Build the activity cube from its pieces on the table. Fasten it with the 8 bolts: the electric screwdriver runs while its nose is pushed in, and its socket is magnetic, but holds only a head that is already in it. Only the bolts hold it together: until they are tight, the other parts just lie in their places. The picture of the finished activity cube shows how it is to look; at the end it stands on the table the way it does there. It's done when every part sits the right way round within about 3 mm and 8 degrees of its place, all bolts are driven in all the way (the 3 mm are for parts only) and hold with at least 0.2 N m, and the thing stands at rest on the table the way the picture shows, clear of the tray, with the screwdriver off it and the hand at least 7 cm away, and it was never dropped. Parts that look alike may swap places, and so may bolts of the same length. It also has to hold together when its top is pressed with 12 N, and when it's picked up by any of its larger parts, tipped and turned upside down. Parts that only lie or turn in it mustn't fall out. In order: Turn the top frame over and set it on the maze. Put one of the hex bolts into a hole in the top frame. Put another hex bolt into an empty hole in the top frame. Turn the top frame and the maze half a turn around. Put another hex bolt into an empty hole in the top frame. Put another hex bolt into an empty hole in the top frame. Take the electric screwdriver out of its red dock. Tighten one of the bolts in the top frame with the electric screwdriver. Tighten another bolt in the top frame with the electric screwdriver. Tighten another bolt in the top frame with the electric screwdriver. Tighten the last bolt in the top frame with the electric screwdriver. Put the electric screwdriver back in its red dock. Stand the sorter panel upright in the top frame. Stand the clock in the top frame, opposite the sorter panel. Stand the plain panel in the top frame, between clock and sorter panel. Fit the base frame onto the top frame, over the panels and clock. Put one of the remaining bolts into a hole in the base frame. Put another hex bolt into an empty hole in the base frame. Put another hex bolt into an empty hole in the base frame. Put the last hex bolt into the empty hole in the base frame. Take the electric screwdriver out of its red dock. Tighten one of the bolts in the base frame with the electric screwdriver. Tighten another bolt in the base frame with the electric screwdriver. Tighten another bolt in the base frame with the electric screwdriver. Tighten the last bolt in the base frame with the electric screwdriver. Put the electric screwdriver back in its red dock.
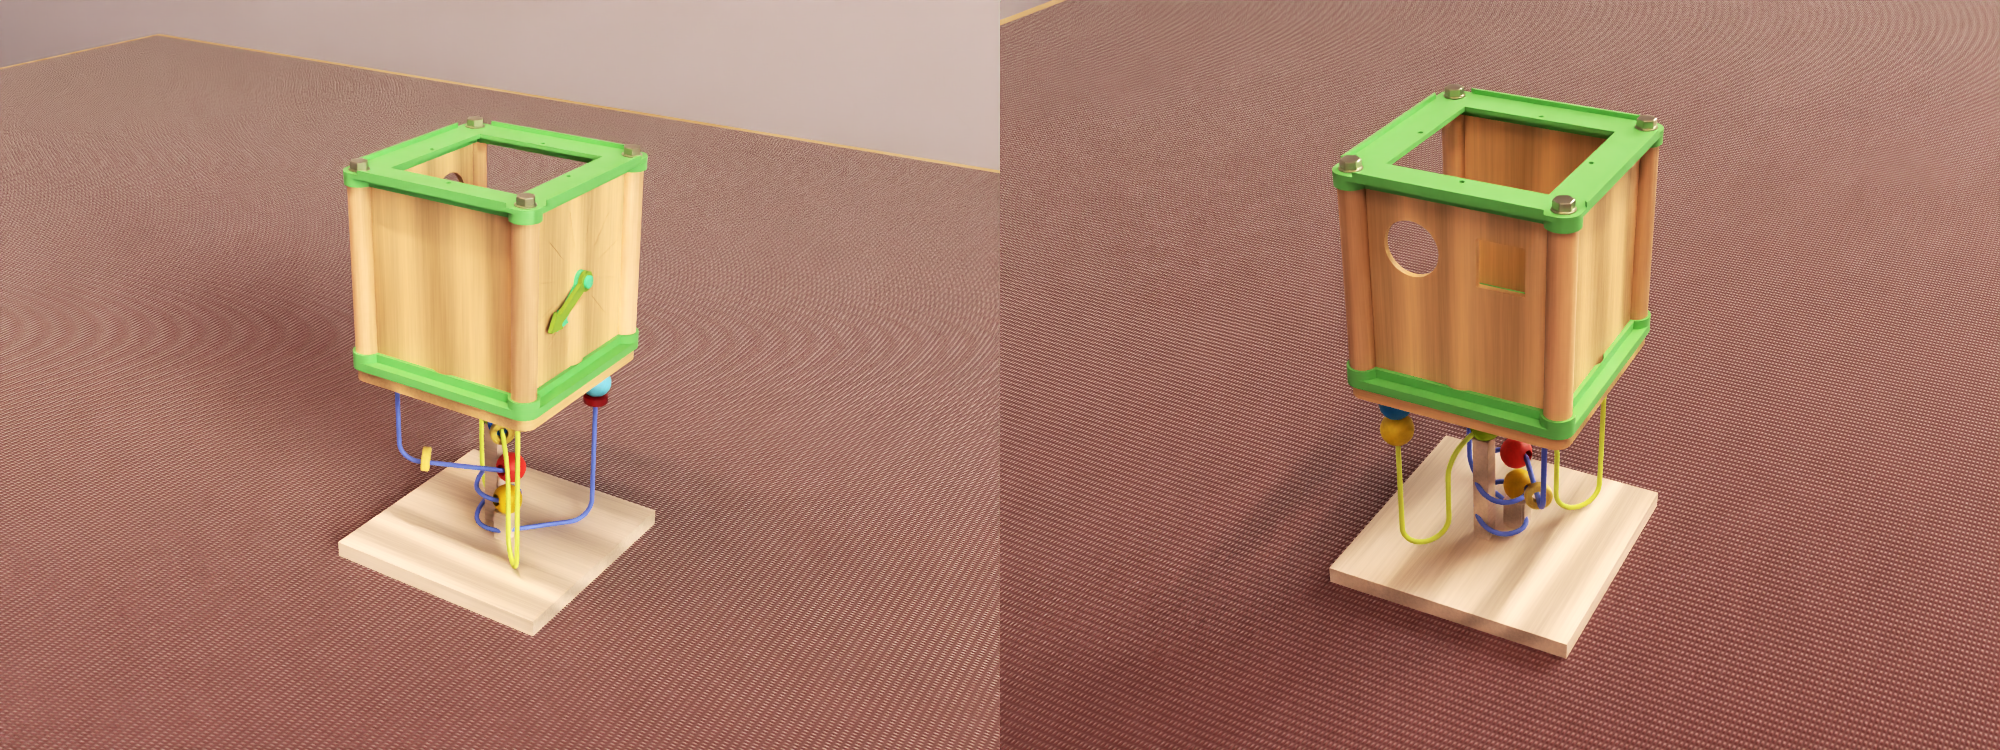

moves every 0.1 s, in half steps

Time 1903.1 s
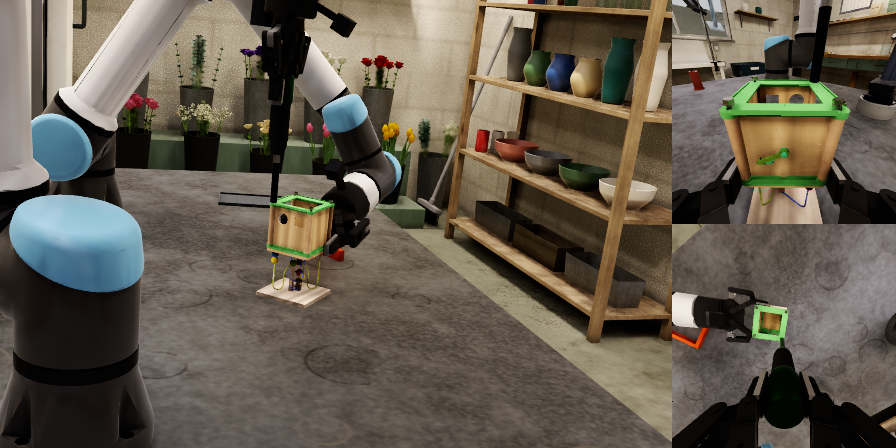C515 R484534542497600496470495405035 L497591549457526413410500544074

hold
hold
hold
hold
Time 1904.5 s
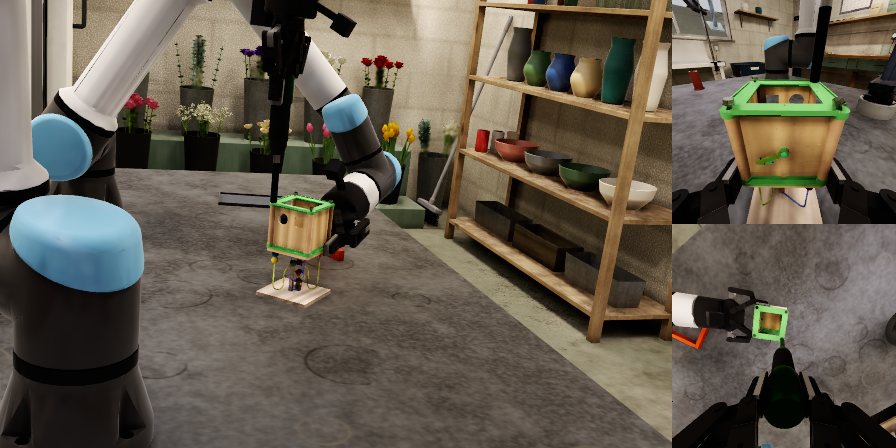C515 R484534542497600496470495405035 L497591549457526413410500544074

hold
hold
hold
hold
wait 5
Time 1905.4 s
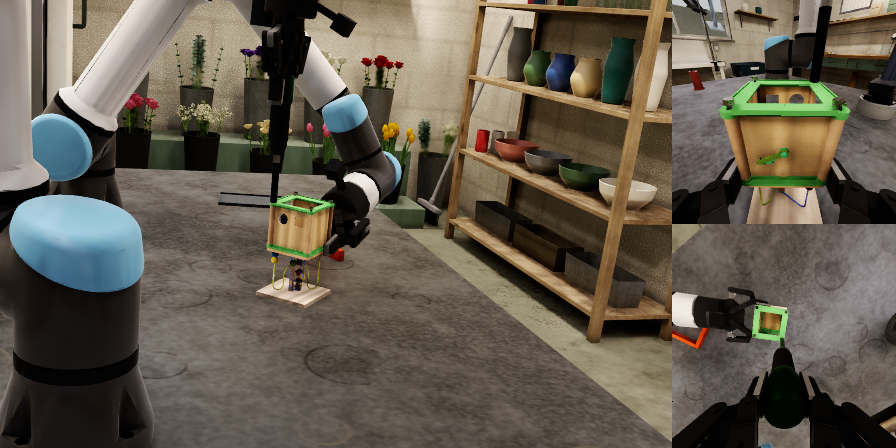C515 R484534542497600496470495405035 L497591549457526413410500544074

hold
hold
hold
hold
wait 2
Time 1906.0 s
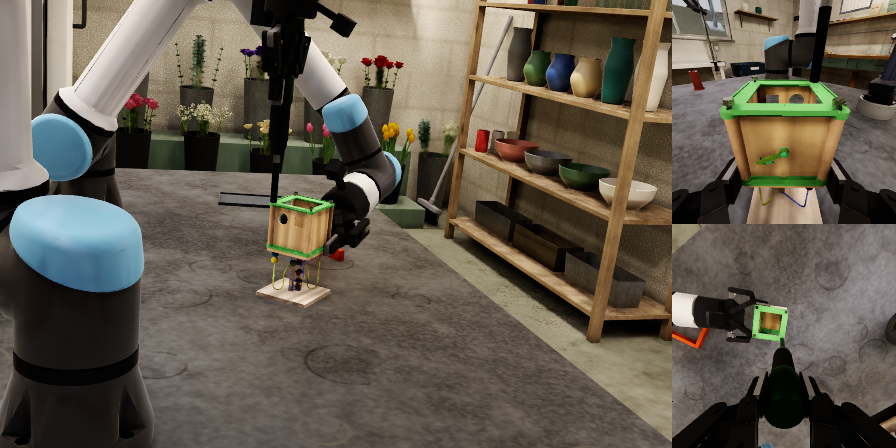C515 R484534542497600496470495405035 L497591549457526413410500544074

hold
hold
hold
hold
hold
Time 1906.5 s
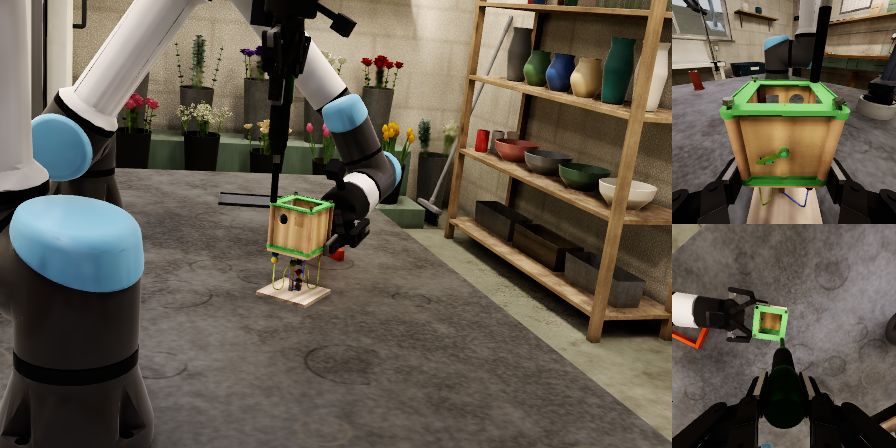C515 R484534542497600496470495405035 L497591549457526413410500544074

hold
hold
hold
hold
hold
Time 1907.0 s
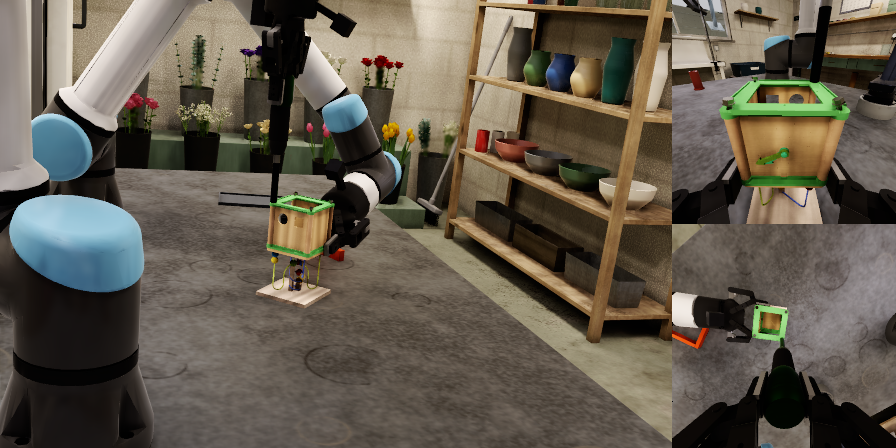C515 R484534542497600496470495405035 L497591549457526413410500544074

hold
hold
hold
hold
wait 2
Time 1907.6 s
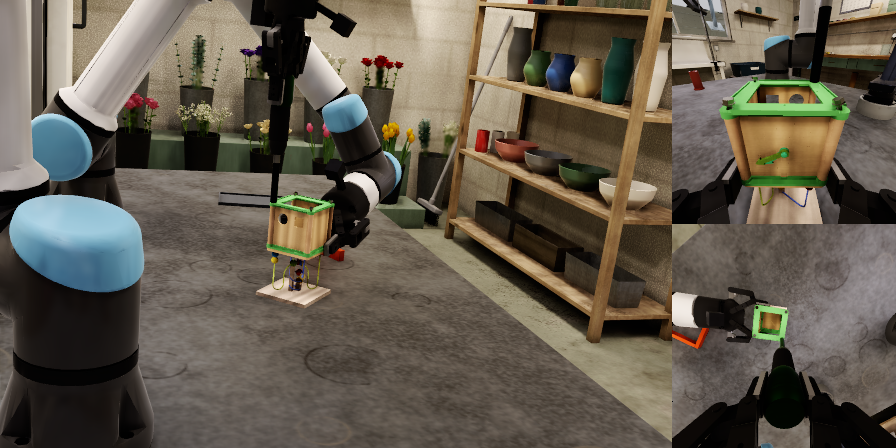C515 R484534542497600496470495405035 L497591549457526413410500544074

hold
hold
hold
hold
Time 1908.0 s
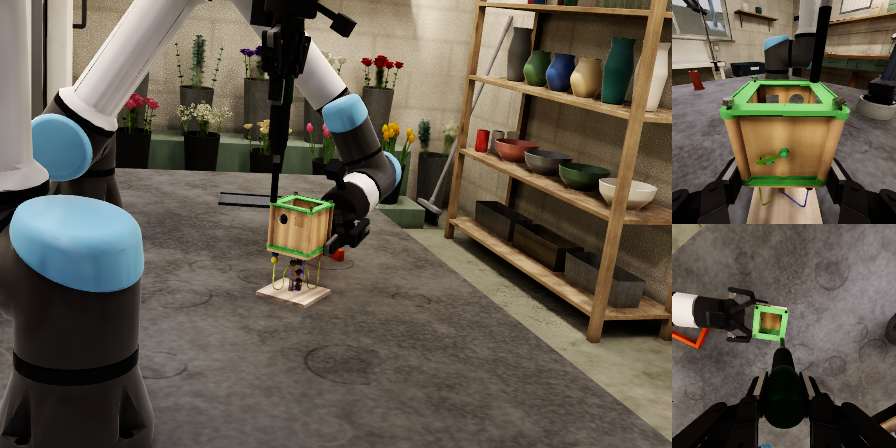C515 R484534542497600496470496405035 L497591549457526413410500544074

hold
hold
hold
hold
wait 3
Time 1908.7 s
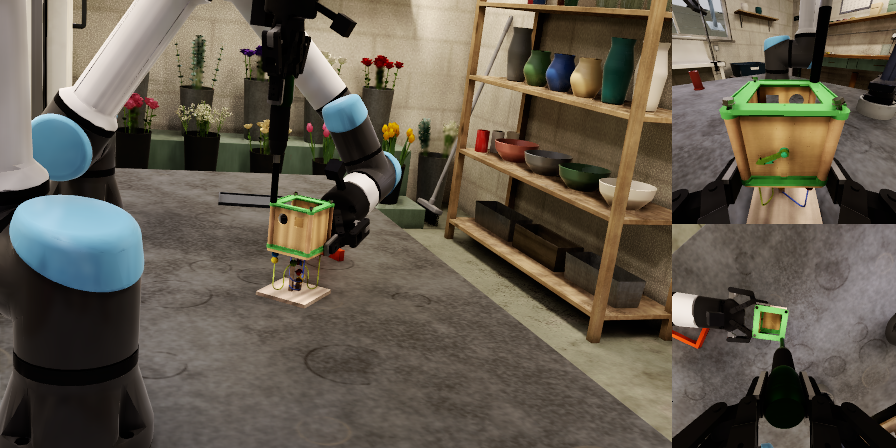C515 R484534542497600496470496405035 L497591549457526413410500544074

hold
hold
hold
hold
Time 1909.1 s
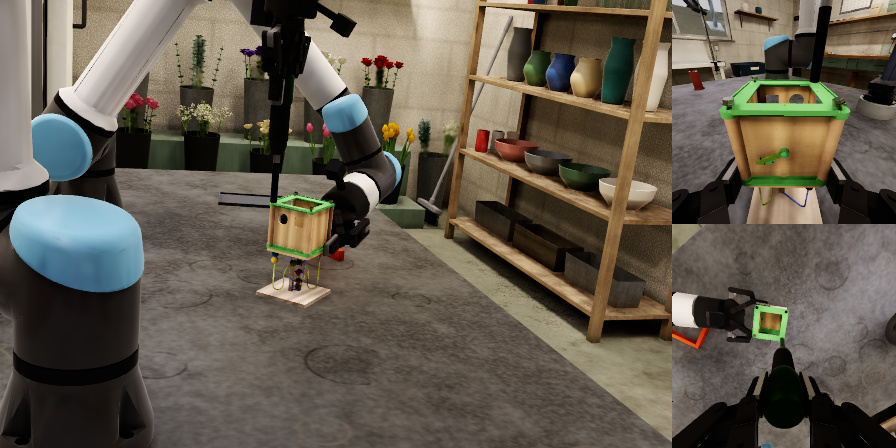C515 R484534542497600496470496405035 L497591549457526413410500544074

hold
hold
hold
hold
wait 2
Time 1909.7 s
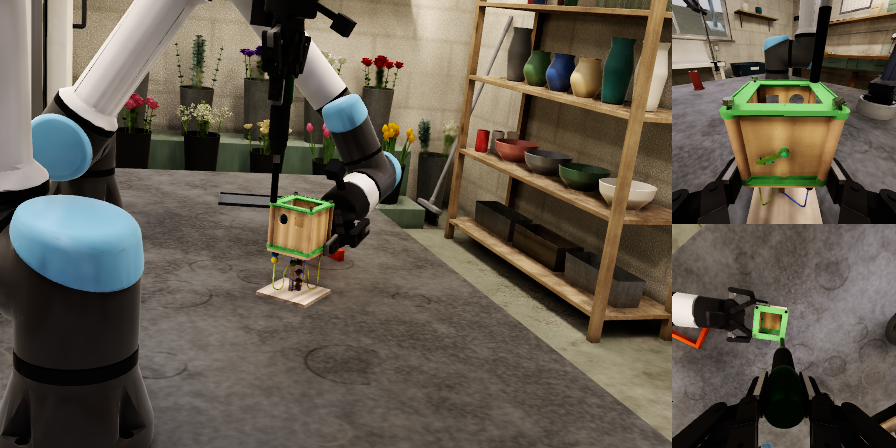C515 R484534542497600496470496405035 L497591549457526413410500544074

hold
hold
hold
hold
hold
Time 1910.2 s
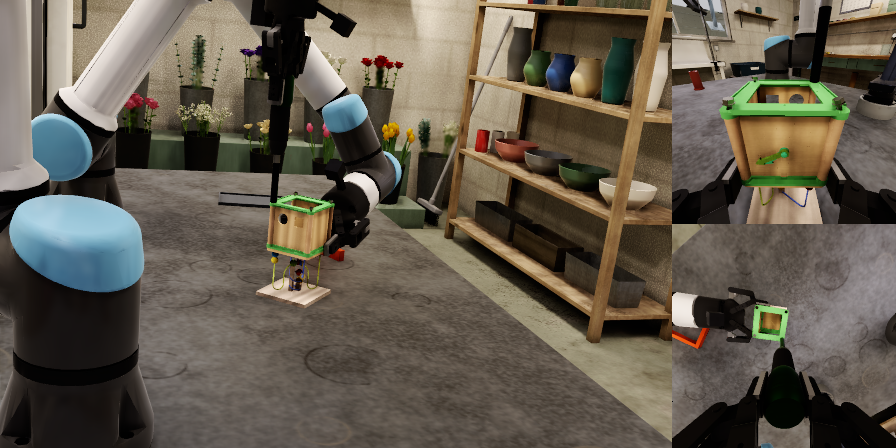C515 R484534542497600496470496405035 L497591549457526413410500544074

hold
hold
hold
hold
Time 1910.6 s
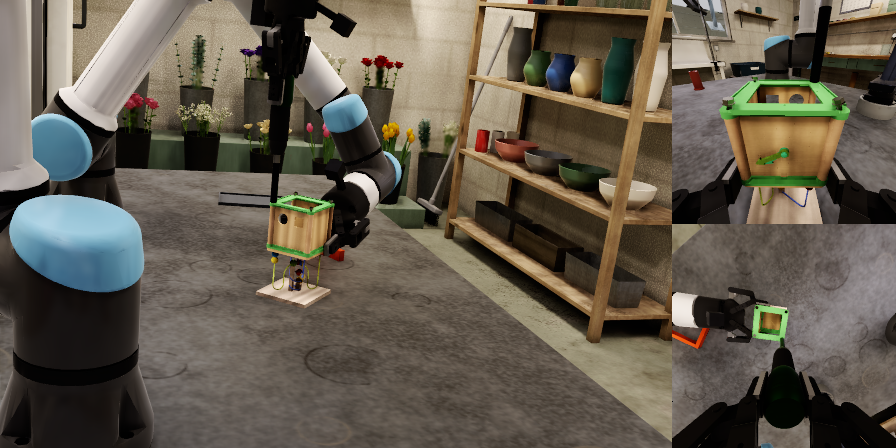C515 R484534542497600496470496405035 L497591549457526413410500544074

hold
hold
hold
hold
hold
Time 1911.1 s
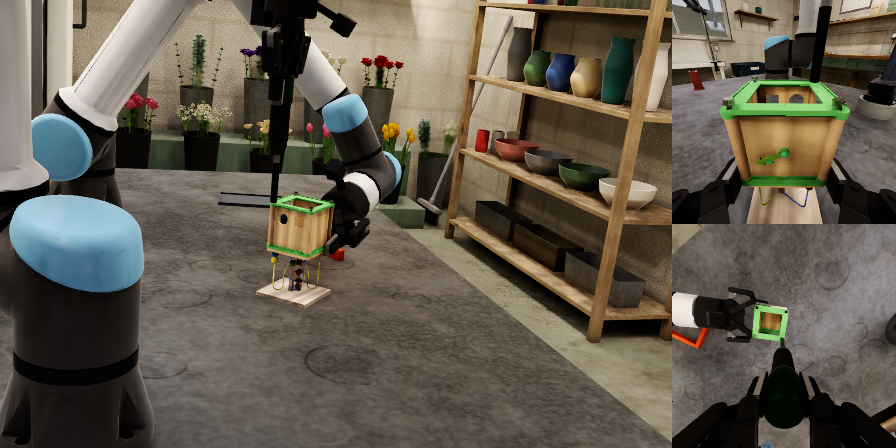C515 R484534542497600496470496405035 L497591549457526413410500544074

hold
hold
hold
hold
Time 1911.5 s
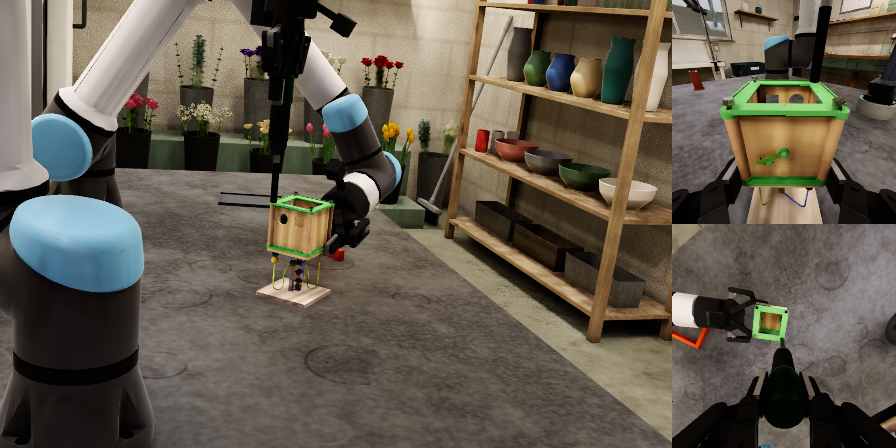C515 R484534542497600496470496405035 L497591549457526413410500544074

hold
hold
hold
hold
hold
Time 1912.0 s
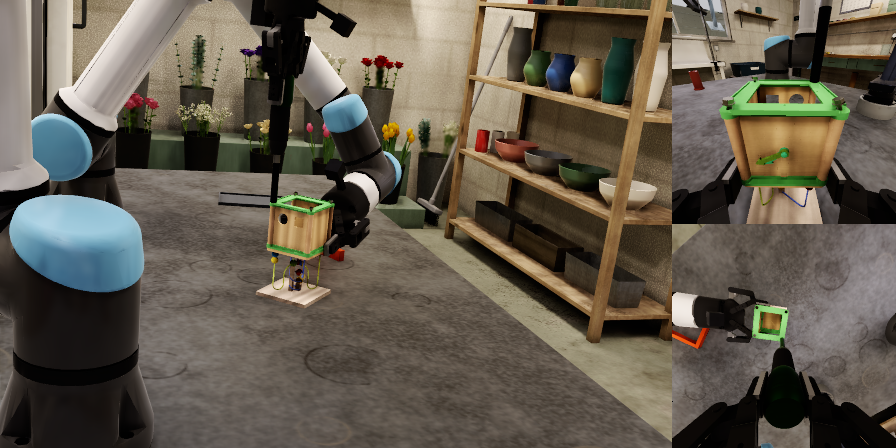C515 R484534542497600496470496405035 L497591549457526413410500544074

hold
hold
hold
hold
hold
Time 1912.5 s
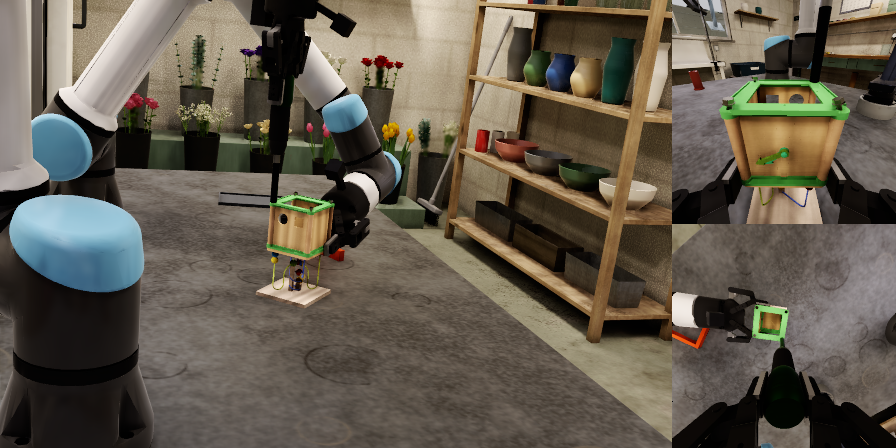C515 R484534542497600496470496405035 L497591549457526413410500544074

hold
hold
R500498500
R500494500
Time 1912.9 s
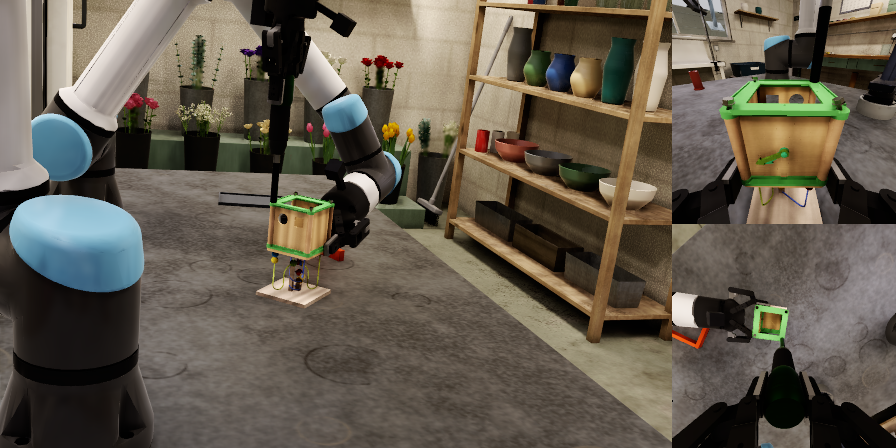C515 R484534542497600496470496405035 L497591549457526413410500544074

R502486504
R508476511
R516480525500496500500
R520490537500494500500
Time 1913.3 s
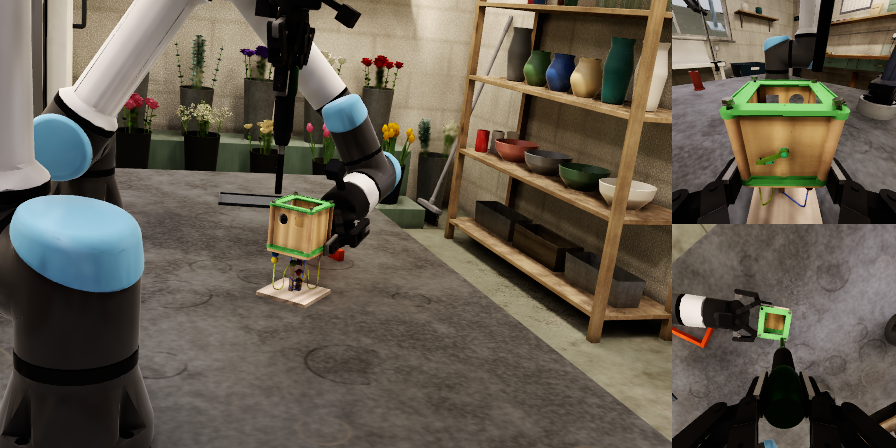C515 R485531544497600496470496405035 L497591549457526413410500544074

R524498544500492500500
R526498545500492500500
R523502538500494500500
R515504528502496499500
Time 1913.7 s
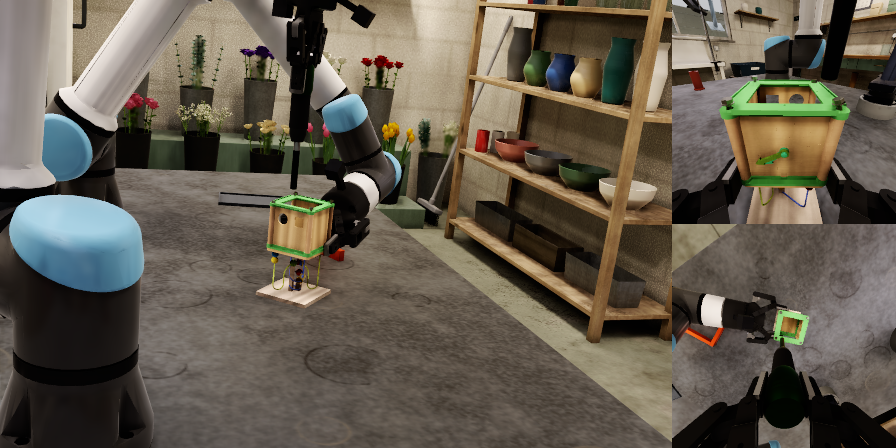C515 R491530554497600496476495403035 L497591549457526413410500544074

R508506514
R502504504
R500504500
R498504501
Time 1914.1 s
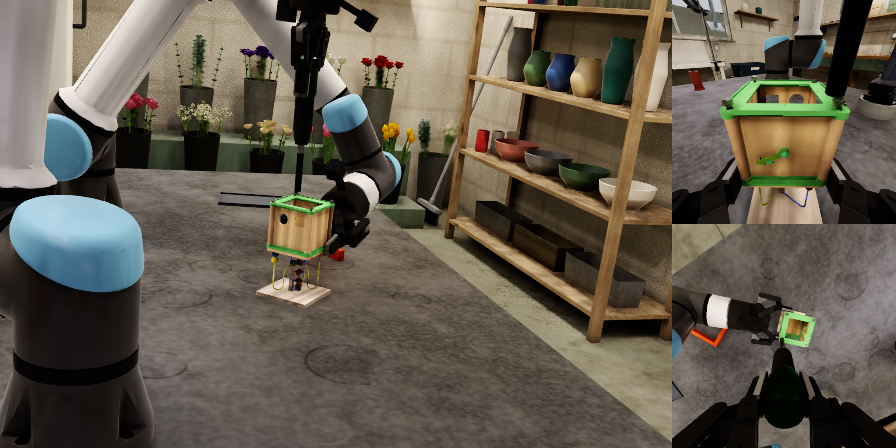C515 R492532556497600496477496403035 L497591549457526413410500544074

R498504501
R498504501
R498504501
R496504502
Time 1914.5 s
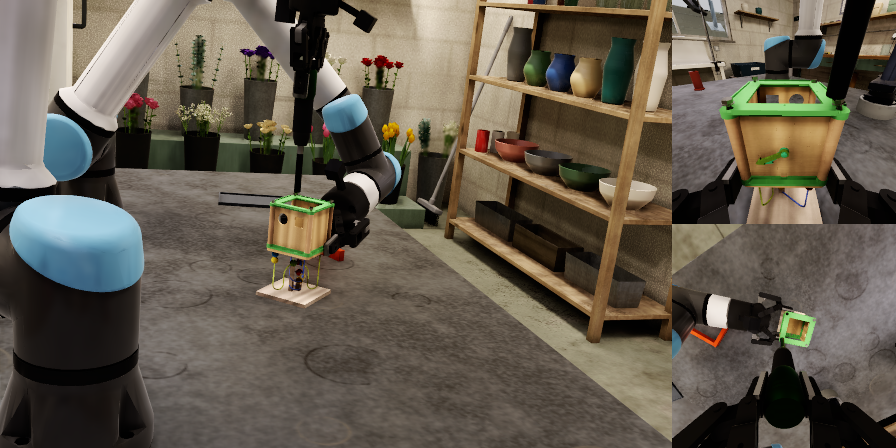C515 R492532556498600496477496403035 L497591549457526413410500544074

R497502504
R499502503
R499498503
R500494500
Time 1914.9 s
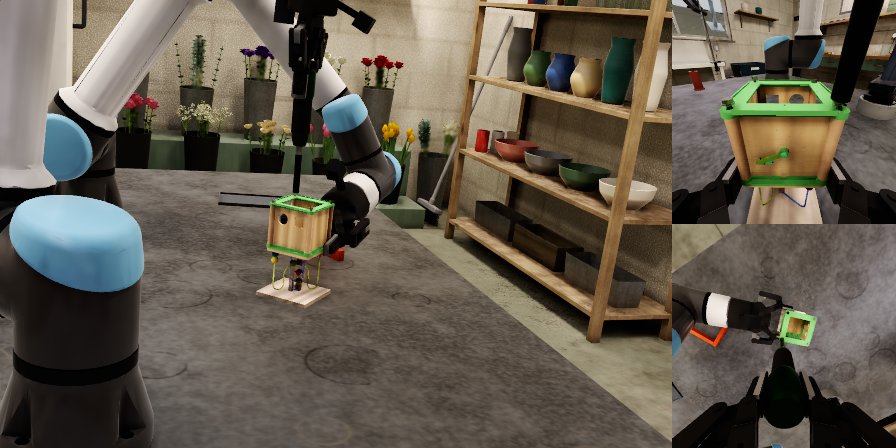C515 R491532557497600496477496403035 L497591549457526413410500544074

hold
hold
R500500500
R501504502
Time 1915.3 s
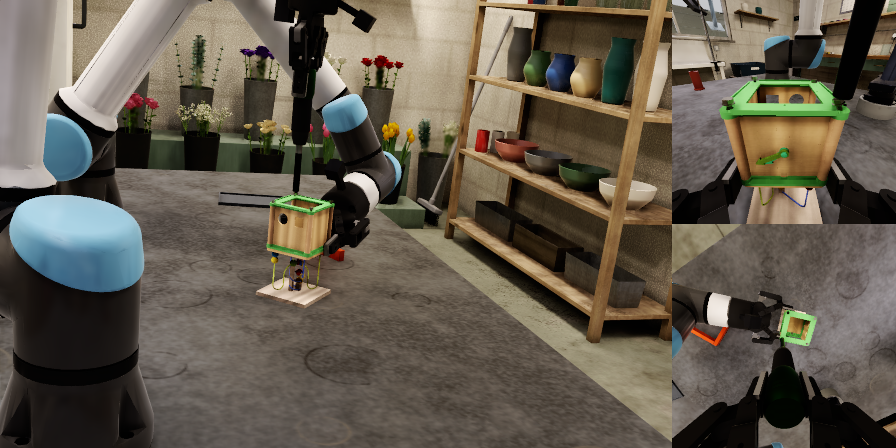C515 R491532557497600496477496403035 L497591549457526413410500544074

R500506500
R500506500
R499506498
hold
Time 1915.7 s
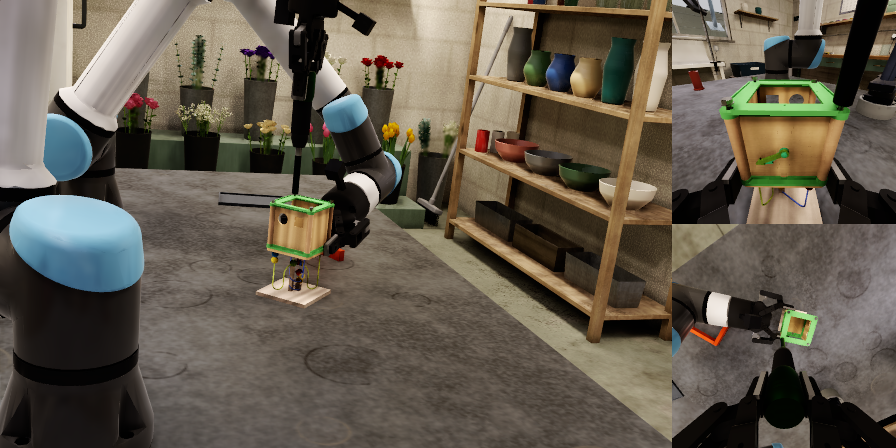C515 R491533557497600497477496403035 L497591549457526414410499544074

hold
hold
hold
hold
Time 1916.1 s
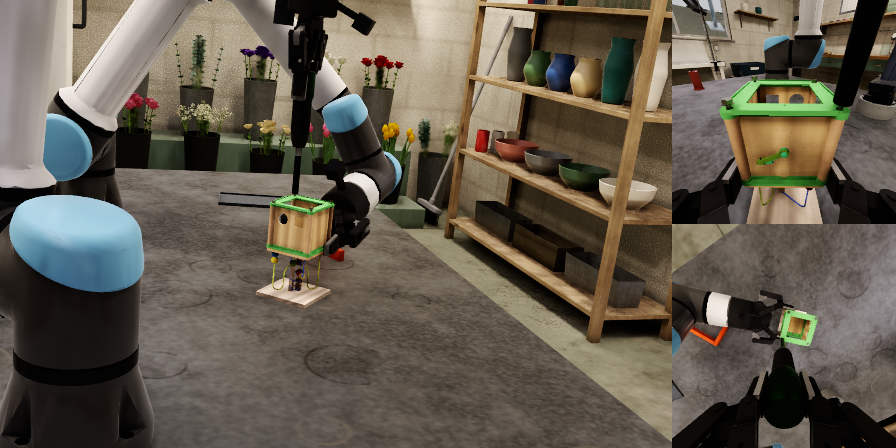C515 R491533557497600497477496403035 L497591549457526413410499544074

R502504499
R502506499498500501500
hold
R499508498499502498500
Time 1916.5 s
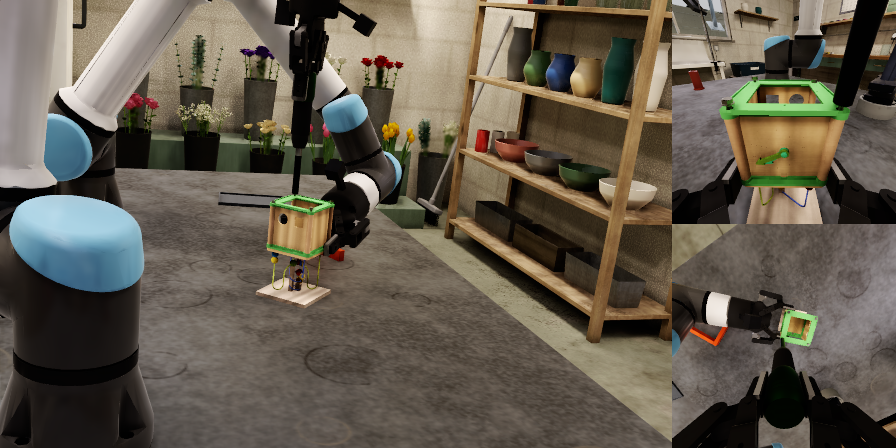C515 R492533557497600497477496403035 L497591549457526413410499544074

hold
R500506500498502501500
R500506500498502501500
hold
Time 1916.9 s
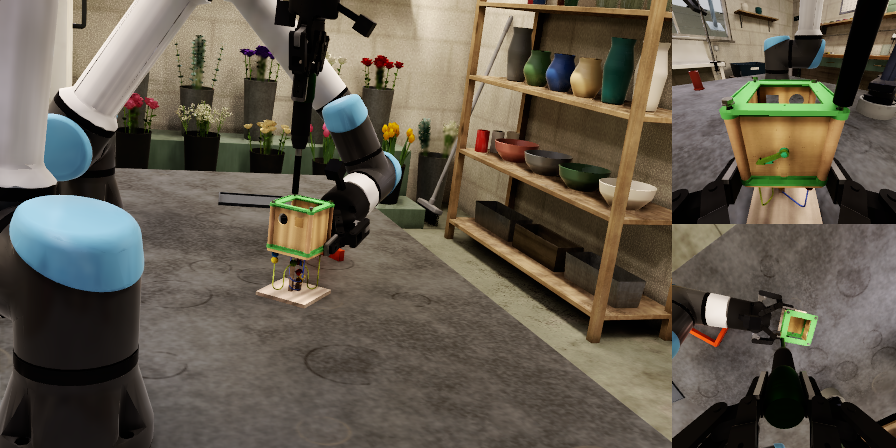C515 R492533557497600497475496403035 L497591549457526413410500544074

R499508498499502498500
hold
R500506500498502501500
R502506499498502501500
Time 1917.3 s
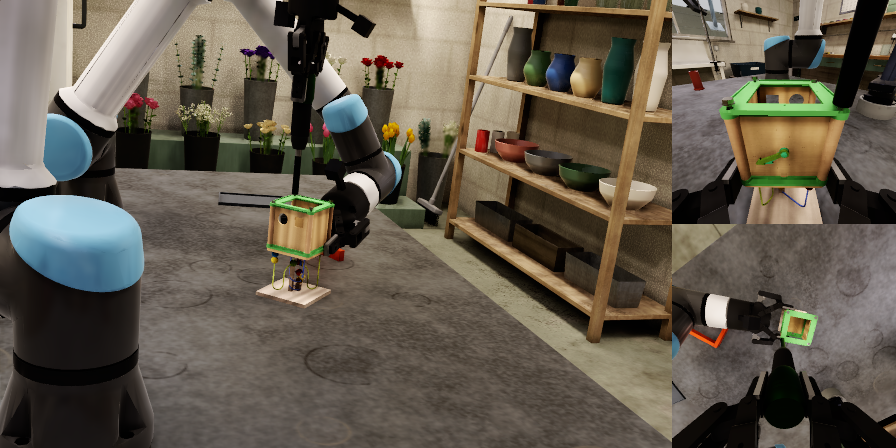C515 R491534557497600497474496404035 L497591549457526413410500544074

R499508498
R499508498500502500500
hold
R500506500498502501500
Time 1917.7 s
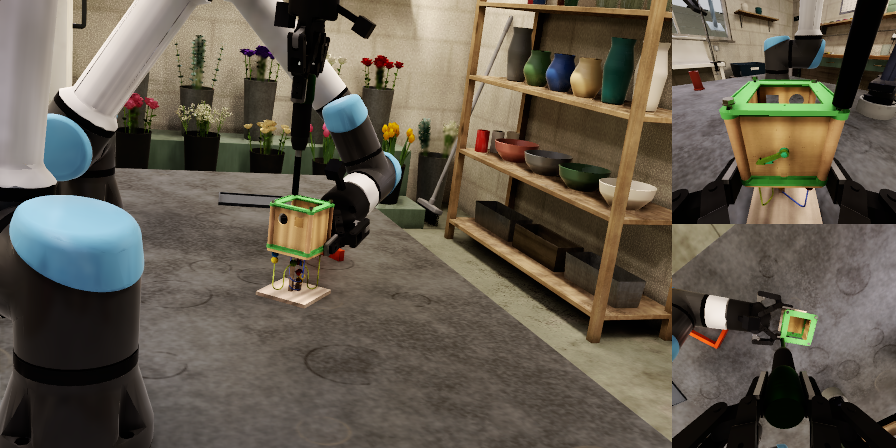C515 R492534557497600497473496404035 L497591549457526413410500544074

R500508500
R499508498499502498500
R499508498499504498500
hold
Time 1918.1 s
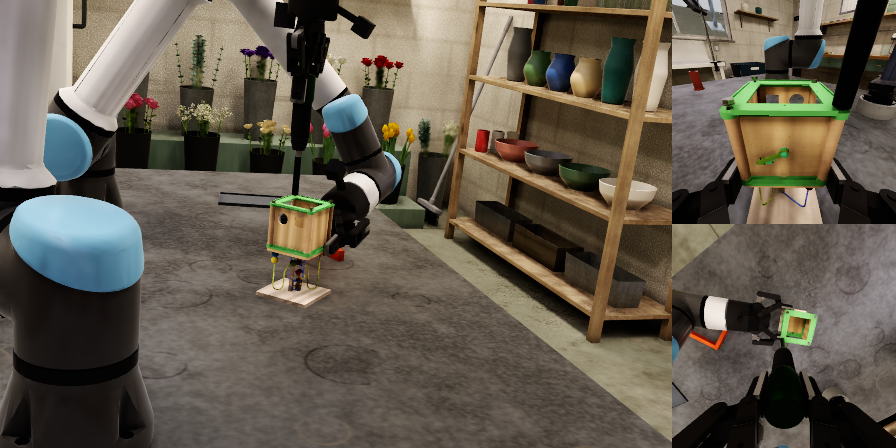C515 R491534557497600497471496404035 L497591549457526413410500544074

R500506500498502501500
R499506498
R499508498
R499508498500502500500
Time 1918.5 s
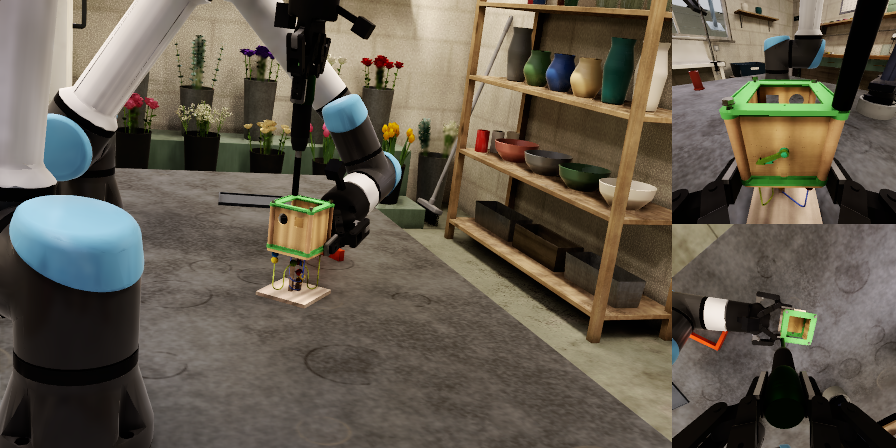C515 R492534557497600497470496405035 L497591549457526413410500544074

hold
R500506500498502501500
R500508500
R500508500497502499500
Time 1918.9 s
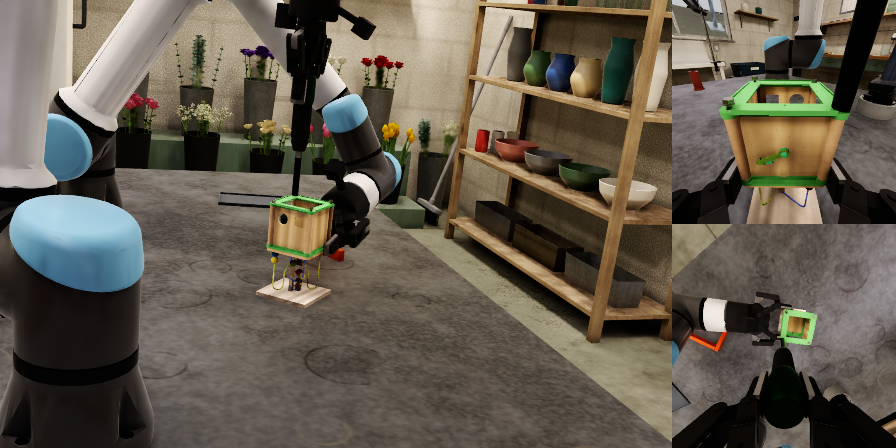C515 R492534557496600497469496405035 L497591549457526413410500544074

R500498500500500500500 L500500500
hold
hold
hold
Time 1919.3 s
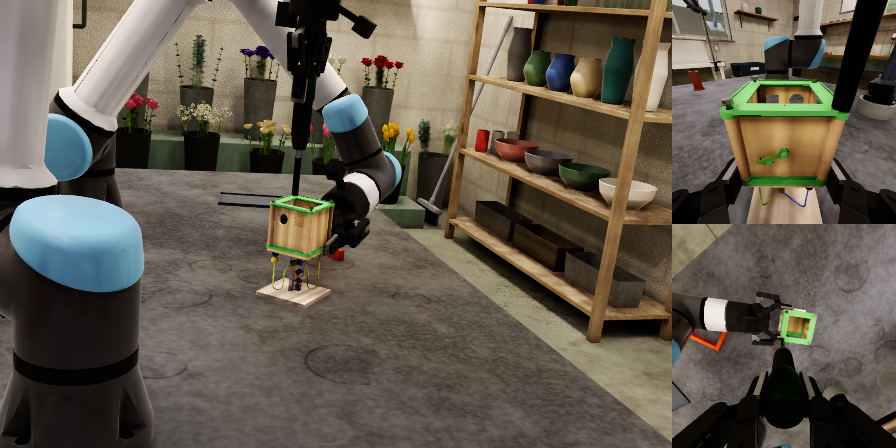C515 R492534557496600497469496405035 L497591549457526413410500544074

hold
hold
hold
hold
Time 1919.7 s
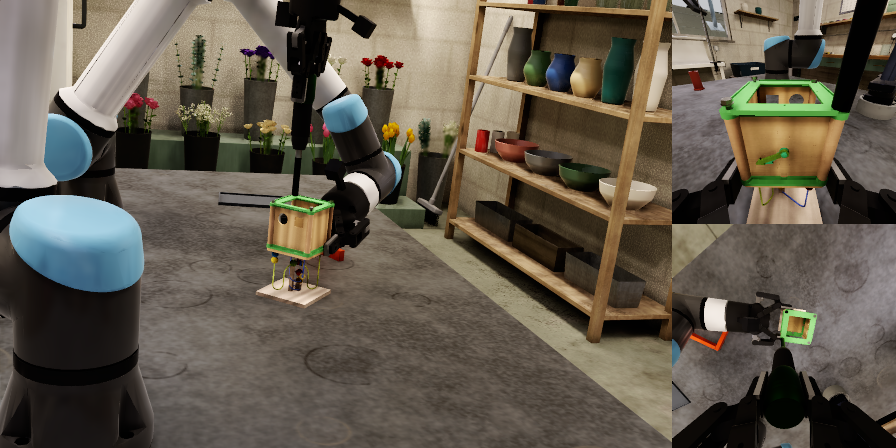C515 R492534557496600497469496405035 L497591549457526413410500544074

hold
hold
hold
hold
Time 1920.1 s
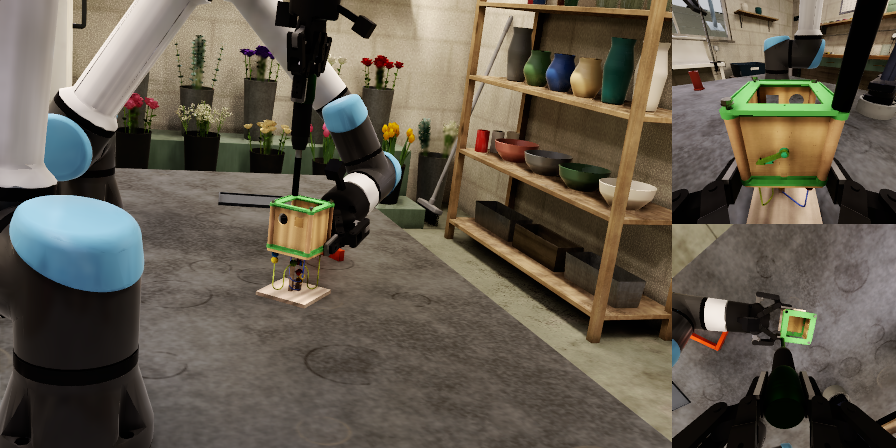C515 R492534557496600497469496405035 L497591549457526413410500544074

hold
hold
hold
hold
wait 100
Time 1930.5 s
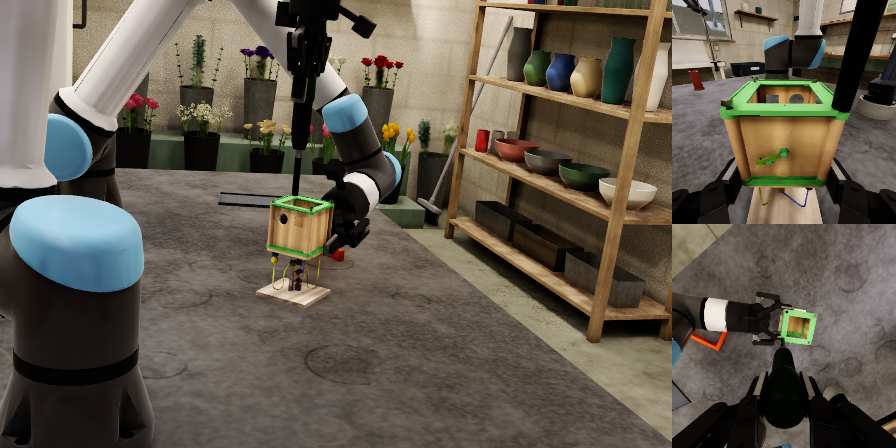C515 R492534557496600497469496405035 L497591549457526413410500544074

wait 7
R500500500
R500496500
R501488497
R501480493
R505480479499498498500
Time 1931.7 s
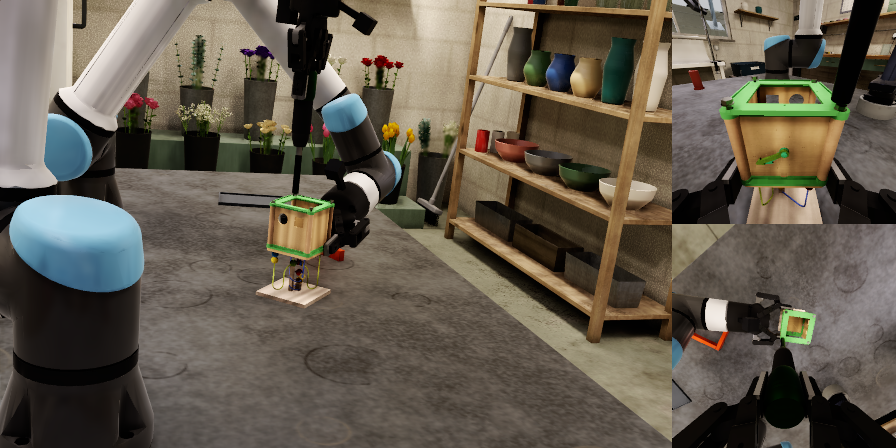C515 R492532556496600497469496405035 L497591549457526413410500544074

R511490465500496500500
R515494456498494501500
R517496452498494501500
R518498449499494498500
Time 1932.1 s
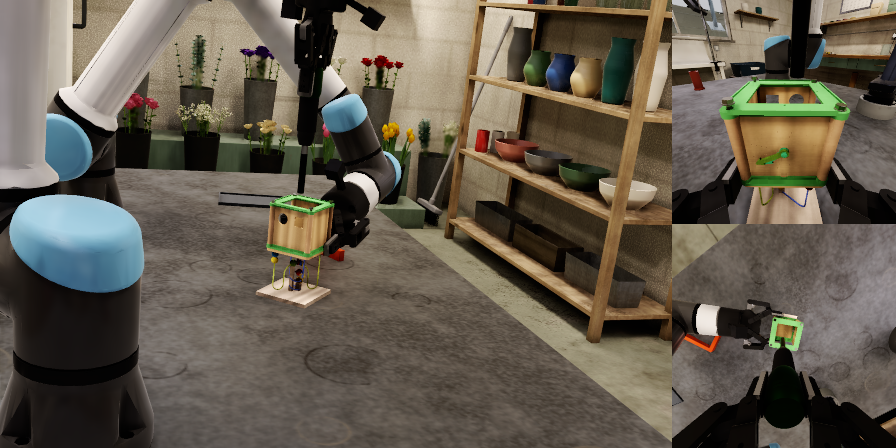C515 R495530547496600497473496404035 L497591549457526413410500544074

R520498448499494498500
R516498455
R515500460498496501500
R509504475
